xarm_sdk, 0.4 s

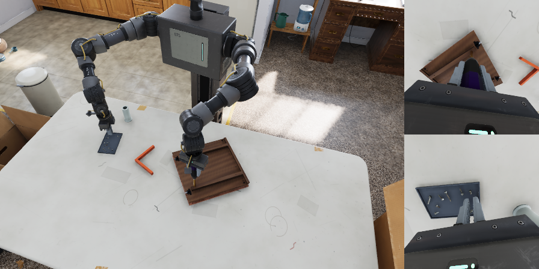R 532 -304 35, 0 0 -100, -87 -49 0, 9. L 635 291 194, 0 0 -100, 0 -100 0, 33. Base. Camera 1174 589 1166, -58 -28 -76, -45 89 1
right.set_servo_cartesian([532.0, -303.5, 35.2, 179.9, 0.0, -60.8])
right.set_gripper_position(69)
left.set_servo_cartesian([635.4, 290.9, 193.6, -179.8, -0.1, -0.2])
left.set_gripper_position(257)
base.move(0.0, 0.0, 0.0)

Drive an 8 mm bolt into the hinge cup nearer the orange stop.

right.set_servo_cartesian([532.1, -303.5, 35.0, 179.9, -0.1, -60.9])
right.set_gripper_position(73)
left.set_servo_cartesian([635.6, 290.9, 188.2, -179.7, -0.1, -0.3])
left.set_gripper_position(2)
